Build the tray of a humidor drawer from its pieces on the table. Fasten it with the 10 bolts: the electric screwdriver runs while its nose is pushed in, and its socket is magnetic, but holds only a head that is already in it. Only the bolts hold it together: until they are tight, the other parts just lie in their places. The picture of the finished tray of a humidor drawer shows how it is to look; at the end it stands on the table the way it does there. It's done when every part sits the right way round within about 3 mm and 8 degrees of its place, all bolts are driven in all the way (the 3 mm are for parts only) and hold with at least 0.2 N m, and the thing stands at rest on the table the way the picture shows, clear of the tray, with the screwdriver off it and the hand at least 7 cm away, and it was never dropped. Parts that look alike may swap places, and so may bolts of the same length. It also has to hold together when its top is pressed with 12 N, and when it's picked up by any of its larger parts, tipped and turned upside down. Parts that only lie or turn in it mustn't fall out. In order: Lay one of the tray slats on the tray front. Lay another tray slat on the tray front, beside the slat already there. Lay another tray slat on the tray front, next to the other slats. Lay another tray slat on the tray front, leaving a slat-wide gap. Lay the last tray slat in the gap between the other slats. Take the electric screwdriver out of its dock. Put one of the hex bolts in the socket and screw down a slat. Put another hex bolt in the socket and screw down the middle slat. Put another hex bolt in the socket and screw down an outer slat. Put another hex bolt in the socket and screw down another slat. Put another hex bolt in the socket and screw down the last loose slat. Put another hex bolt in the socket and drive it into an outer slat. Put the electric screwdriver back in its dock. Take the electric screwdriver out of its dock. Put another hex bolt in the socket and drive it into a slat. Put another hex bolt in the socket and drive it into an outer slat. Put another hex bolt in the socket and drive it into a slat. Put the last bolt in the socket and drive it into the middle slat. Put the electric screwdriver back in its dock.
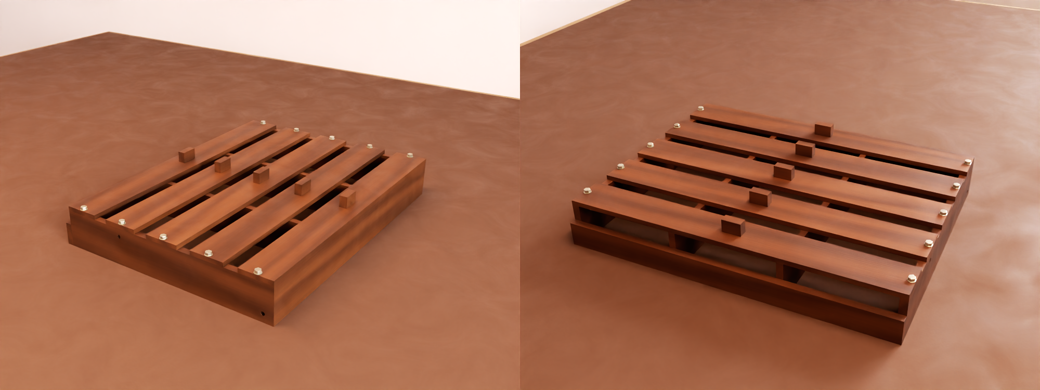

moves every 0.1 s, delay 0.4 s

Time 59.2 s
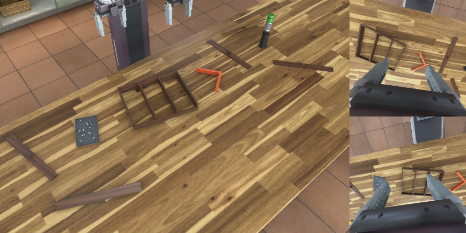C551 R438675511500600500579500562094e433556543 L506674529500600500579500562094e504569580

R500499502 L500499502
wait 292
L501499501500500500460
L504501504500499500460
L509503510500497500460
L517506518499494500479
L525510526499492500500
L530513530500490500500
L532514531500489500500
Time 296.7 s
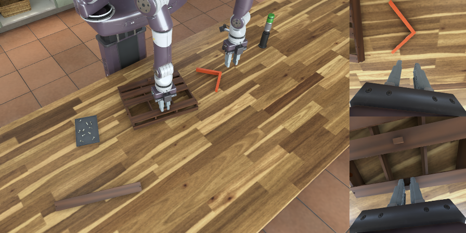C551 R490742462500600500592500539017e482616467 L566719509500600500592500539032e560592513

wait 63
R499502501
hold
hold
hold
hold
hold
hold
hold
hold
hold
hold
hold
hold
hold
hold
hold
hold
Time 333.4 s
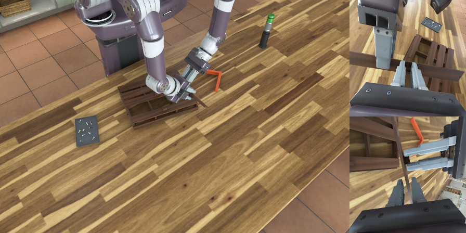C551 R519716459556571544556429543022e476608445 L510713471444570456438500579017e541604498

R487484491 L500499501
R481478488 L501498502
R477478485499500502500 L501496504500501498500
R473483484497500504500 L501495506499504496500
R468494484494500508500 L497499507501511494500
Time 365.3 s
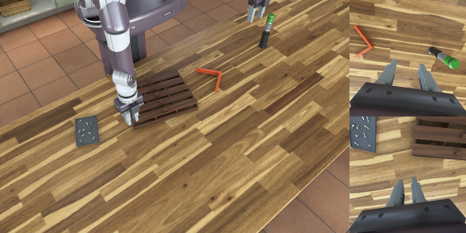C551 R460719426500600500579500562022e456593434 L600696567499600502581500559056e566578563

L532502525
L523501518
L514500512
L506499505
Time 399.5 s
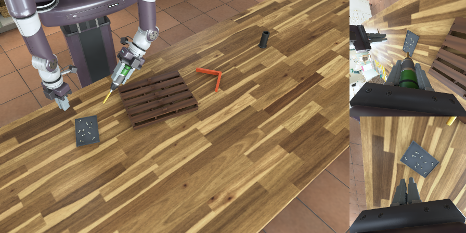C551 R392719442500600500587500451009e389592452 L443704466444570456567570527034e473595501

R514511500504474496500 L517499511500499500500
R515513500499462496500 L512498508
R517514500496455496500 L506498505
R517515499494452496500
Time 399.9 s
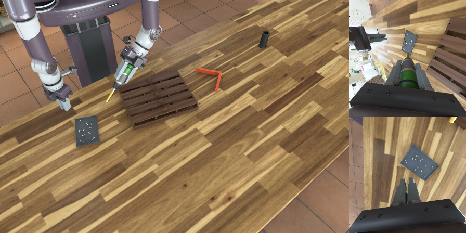C551 R393720443503600507589500454009e389594449 L447704468444570456567570527034e476595502

R518514499494451497500
R519513499495451498500
R519513500495451498500
R518515500495452498500
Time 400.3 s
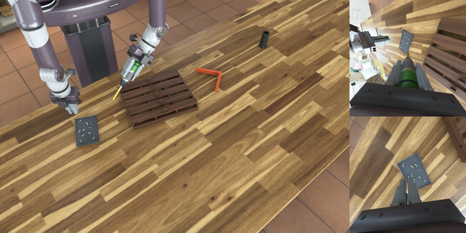C551 R400726443504599511600496504009e394600449 L452704471445570455566570527034e481595505

R516515500496455499500e518516501
R513516499497461500500
R509519499497474500500
R505521501498486500500
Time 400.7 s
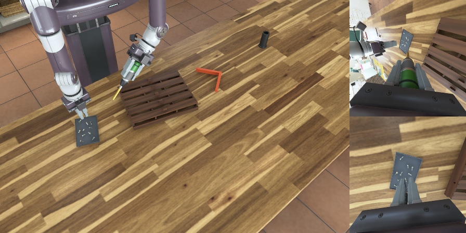C551 R408733442501600505570495571009e402607451 L452704471445571455566569528034e481595505

R502516501499494500500
R500511500
R500505500499500500500
hold
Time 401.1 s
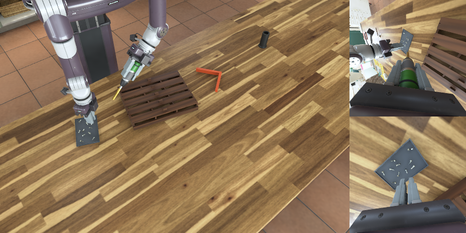C551 R414739442500600502524498597009e408614452 L452704471445570455566570527034e482595504

hold
hold
hold
hold
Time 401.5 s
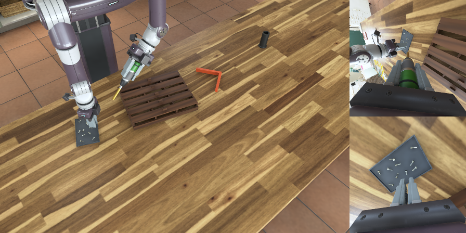C551 R415746442500600500516500599009e409620452 L452704471445570455566569528034e482595504

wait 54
R499501501500500500497
R498505502500499500500
R497509502500498500500
R496511501499498500500
R496510501499498500500
R497507501
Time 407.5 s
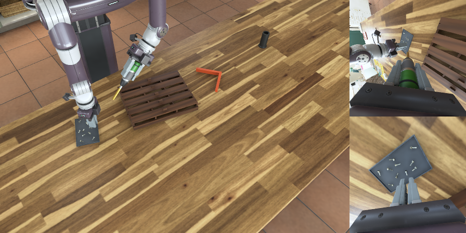C551 R415746442500600500516500599002e409620452 L452704471445570455566570528034e482595504

R496503501
R495500501
R495499501
R496498501
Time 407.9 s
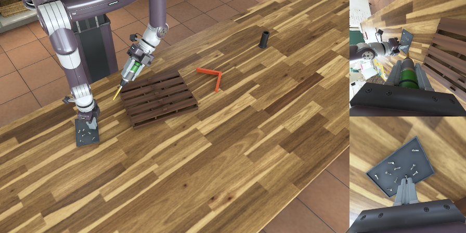C551 R413751442500600500513500599003e408624451 L452704471445570455566569528034e482595504

hold
hold
hold
hold
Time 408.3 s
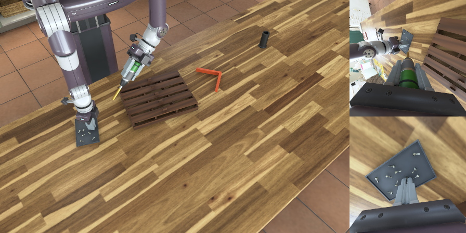C551 R412752442500600500513500599003e407625451 L452704471445570455566570528034e482595504

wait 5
R499500501
hold
R499500501
R500500501
R500501502
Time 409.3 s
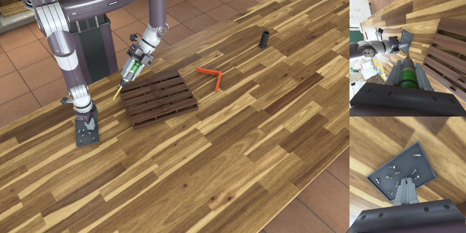C551 R411752442500600500513500599003e407625451 L452704471445570455566570528034e482595504

R500501502
R500501501
R500499501
hold
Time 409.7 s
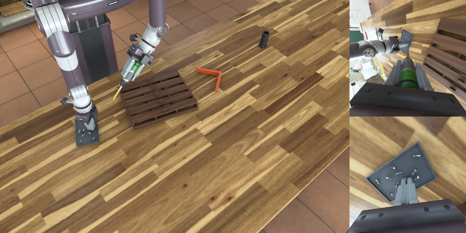C551 R411752442500600500513500599003e407625451 L452704471445570455566569528034e482595504

hold
hold
hold
hold
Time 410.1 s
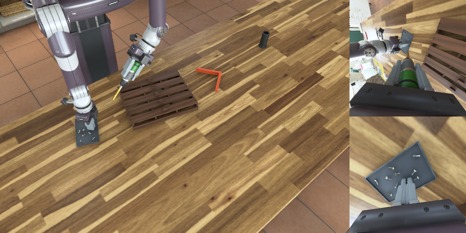C551 R411753443500600500513500599003e407626451 L452704471445570455566570528034e482595504

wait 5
R500499500
hold
Re498502504
R500500501e498502505
R500501501
R500501501
R499502501
R499502501
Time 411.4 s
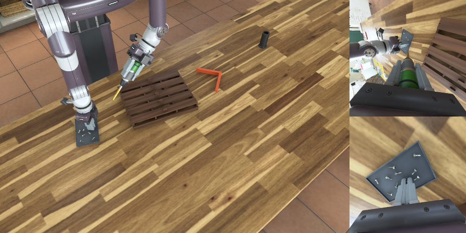C551 R411753442500600500513500599003e407626451 L452704471445570455566569528034e482595504

R500499501 L500499501
hold
hold
hold
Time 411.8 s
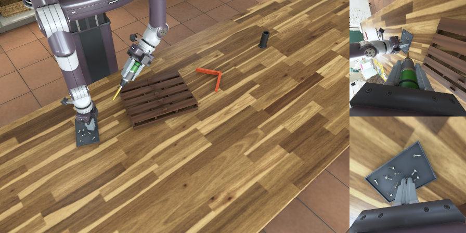C551 R411753443500600500513500599003e406627452 L452704471445570455566570528034e482595503

hold
hold
hold
hold
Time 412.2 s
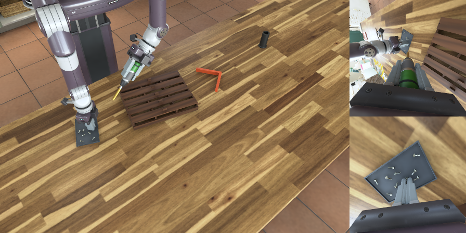C551 R411753443500600500513500599003e406626452 L452704471445570455566569528034e482595503

hold
R499499501500500500495
hold
R499500501
R499500501
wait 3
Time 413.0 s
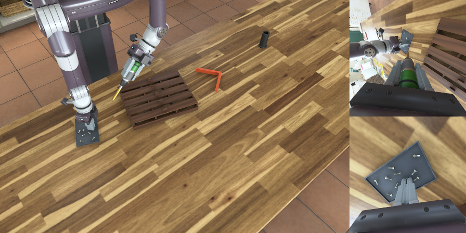C551 R411753443500600500513500599002e406626452 L452704471445570455566570528034e482595503

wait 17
R499498501
R499493501
R500486500500501500500
R501480500501502501500
R500478500502506502500
R498483502504513503500
R497489503506521503500
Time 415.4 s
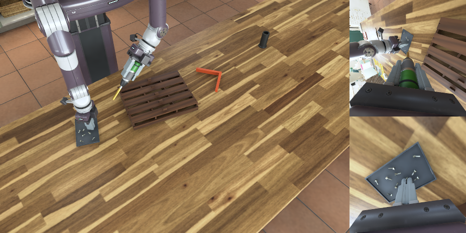C551 R411752443500600500513500599002e406625452 L452704471445570455566570528034e482595503

R498493503507527503500
R499495503507531502500 L496498499
R500496503506536498500 L490498496
R500495503505539494500 L482499491
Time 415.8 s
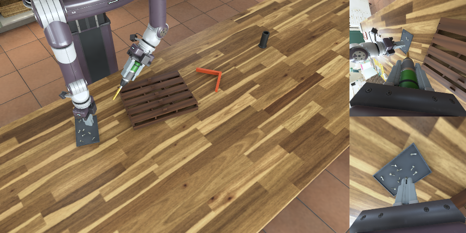C551 R411744442498600503523498597002e406618452 L452704471445570455566570527034e482595503

R500494502505542492500 L471500486
R500493500507543492500 L465502483
R501493500509543492500 L467503484
R502493501512543492500 L475504487
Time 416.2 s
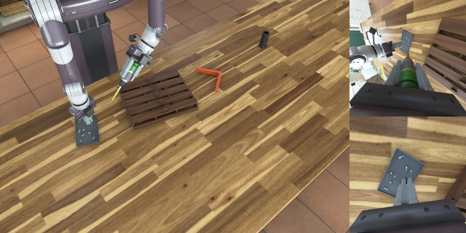C551 R410742443500599513564490576002e403617450 L451704470445570456566569528034e480595503

R501493502514542493500 L486505492
R501493501516541493500 L494504497
R502493501518540493500
R502493501520539493500
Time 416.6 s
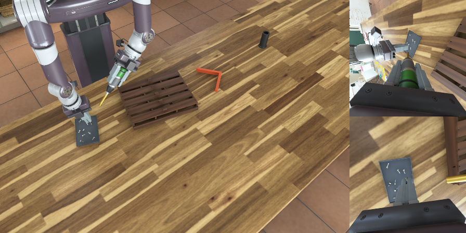C551 R411739443521596517595476521002e394616448 L437706463445571456567569528034e468596498

R501493502522536494500
R501494502520529495500
R501495502514521496500
R501497502508512498500
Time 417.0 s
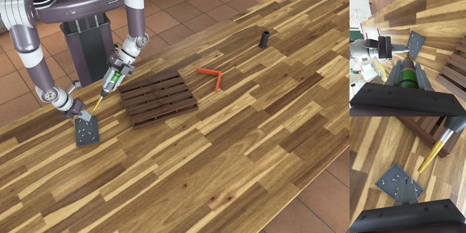C551 R411737443542589520585470456002e384617446 L433708460445570455566569527034e464599497

R501498502504505499500
hold
hold
hold
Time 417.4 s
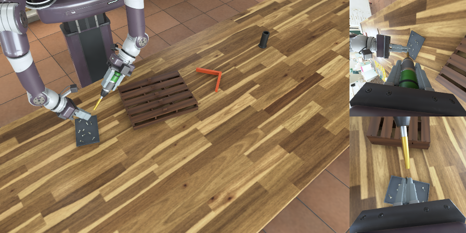C551 R412735444557579522554484417002e377621444 L433708460445570455566569528034e464599497

hold
R500499501
hold
hold
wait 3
